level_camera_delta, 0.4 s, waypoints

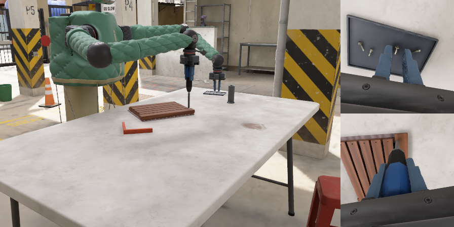R 101 268 1686, 0 100 -1, 57 0 -82, 31. L 336 440 2236, 0 100 0, 94 0 -35, 18. Base. Camera 470, 0 27 96, 100 0 0

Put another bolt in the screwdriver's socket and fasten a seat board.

R500504499501500499469 L500499500 B500500500
